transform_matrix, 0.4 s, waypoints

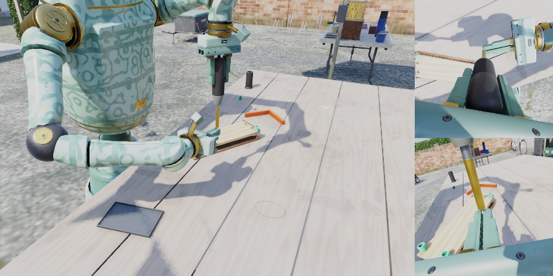R 475 -57 150, 13 98 -13, 99 -14 0, 2. L 477 -46 316, -1 0 -100, -58 -81 1, 36. Base. Camera 811 -804 577, -38 79 -48, 90 44 0
right matrix: 0.013 0.991 0.135 0.475 0.127 -0.135 0.983 -0.057 0.992 0.004 -0.127 0.150; gripper: 0.002
left matrix: 0.814 -0.580 -0.007 0.477 -0.580 -0.814 -0.003 -0.046 -0.004 0.007 -1.000 0.316; gripper: 0.036
base: 0.000 0.000 0.000

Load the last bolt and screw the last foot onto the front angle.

right matrix: -0.008 0.991 0.136 0.476 0.004 -0.136 0.991 -0.055 1.000 0.009 -0.003 0.151; gripper: 0.000
left matrix: 0.815 -0.580 -0.006 0.477 -0.580 -0.815 -0.004 -0.046 -0.002 0.007 -1.000 0.311; gripper: 0.025
